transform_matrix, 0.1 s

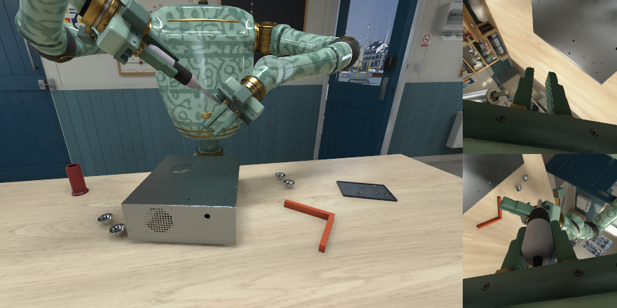R 491 -86 383, -41 70 -59, -76 10 64, 31. L 485 -8 244, 36 -74 -57, 34 67 -65, 18. Base. Camera 981 -32 364, -93 13 -35, 14 99 -1
right matrix: -0.507 -0.758 -0.410 0.491 -0.710 0.098 0.697 -0.086 -0.488 0.644 -0.589 0.383; gripper: 0.031
left matrix: -0.868 0.344 0.359 0.485 -0.037 0.675 -0.737 -0.008 -0.495 -0.653 -0.573 0.244; gripper: 0.018
base: 0.000 0.000 0.000

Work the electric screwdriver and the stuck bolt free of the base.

right matrix: -0.507 -0.758 -0.411 0.491 -0.710 0.097 0.698 -0.086 -0.489 0.645 -0.587 0.384; gripper: 0.000
left matrix: -0.868 0.344 0.359 0.485 -0.038 0.675 -0.737 -0.008 -0.495 -0.653 -0.573 0.244
